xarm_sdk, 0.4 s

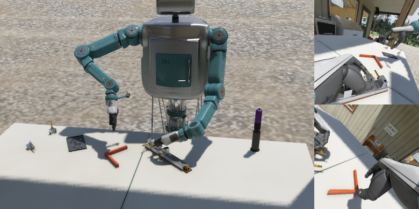R 451 -265 902, 21 4 -98, 96 18 21, 25, tips 15 19 124, 15 74 126, 7 44 74. L 445 -33 831, -53 -63 -58, -77 64 1, 13, tips 15 -28 124, 16 -67 125, 7 -45 63. Base. Camera 2077 272 1841, -89 -17 -43, -18 98 -2
right.set_servo_cartesian([451.1, -264.7, 902.5, 167.9, -0.1, 100.5])
right.set_gripper_position(220)
right.move_thumb(14.9, 19.1, 123.9)
right.move_index(15.3, 74.4, 125.5)
right.move_middle(6.6, 43.5, 73.9)
left.set_servo_cartesian([445.3, -33.2, 831.1, 178.9, -54.8, -128.7])
left.set_gripper_position(111)
left.move_thumb(15.5, -28.4, 124.2)
left.move_index(15.8, -66.9, 124.8)
left.move_middle(6.6, -44.8, 62.6)
base.move(0.0, 0.0, 0.0)

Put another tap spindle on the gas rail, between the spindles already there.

right.set_servo_cartesian([451.0, -265.1, 902.4, 167.9, -0.1, 100.6])
right.set_gripper_position(221)
right.move_thumb(15.1, 19.8, 123.9)
right.move_index(15.3, 75.1, 125.7)
right.move_middle(6.6, 44.2, 73.2)
left.set_servo_cartesian([445.1, -33.6, 825.4, 178.9, -54.9, -129.2])
left.set_gripper_position(0)
left.move_thumb(17.1, -40.1, 121.2)
left.move_index(16.8, -56.1, 121.7)
left.move_middle(6.6, -44.8, 62.5)
